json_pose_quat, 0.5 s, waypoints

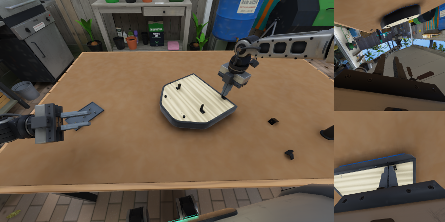R 505 -367 86, 1 2 -100, -92 -38 -2, 1. L 402 189 165, 4 -100 -5, 87 0 50, 23. Base. Head -11 50. Camera 115 -15 491, 63 -13 -77, -19 -98 0
{"right": {"position": [0.505, -0.367, 0.086], "rotation": [0.010, -0.831, 0.555, 0.001], "gripper": 0.001}, "left": {"position": [0.402, 0.189, 0.165], "rotation": [0.602, 0.622, 0.373, -0.333], "gripper": 0.023}, "base": [0.000, 0.000, 0.000], "head": [-0.196, 0.873]}

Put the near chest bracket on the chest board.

{"right": {"position": [0.505, -0.367, 0.080], "rotation": [0.010, -0.831, 0.556, 0.000], "gripper": 0.000}, "left": {"position": [0.402, 0.189, 0.166], "rotation": [0.600, 0.624, 0.375, -0.331]}, "head": [-0.199, 0.871]}
